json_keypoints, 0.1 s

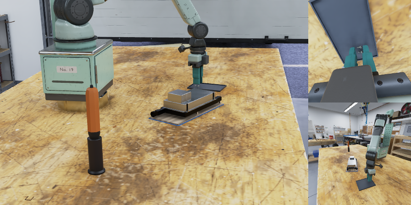R 423 300 30, 1 0 -100, -33 -94 -1, 17. Camera 637 -1728 570, -19 94 -30, 98 19 -2
{"arm": {"points": [422.0, 299.0, 150.2, 428.8, 316.8, 30.4, 416.6, 282.4, 30.1]}}

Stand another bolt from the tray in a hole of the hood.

{"arm": {"points": [422.1, 299.1, 146.9, 428.4, 316.7, 27.0, 416.1, 282.3, 26.9]}}
